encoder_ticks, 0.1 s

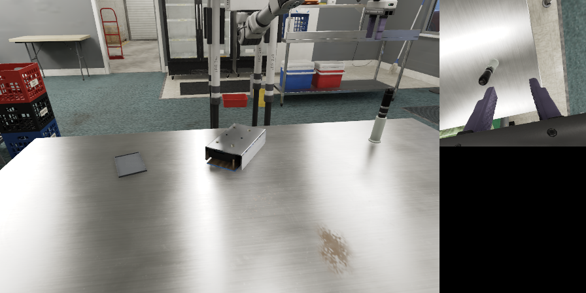R joints -6 115 -81 86 115 -100 8, 551 424 410, 0 0 -100, -100 2 0, 48. Torso joints 678. Base. Camera 1593 -305 520, -88 10 -47, 12 99 -1
1975,3359,1125,3023,3351,911,2135,48,678,0,0,2048

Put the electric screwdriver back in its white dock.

1978,3372,1147,3031,3370,894,2154,48,678,0,0,2048
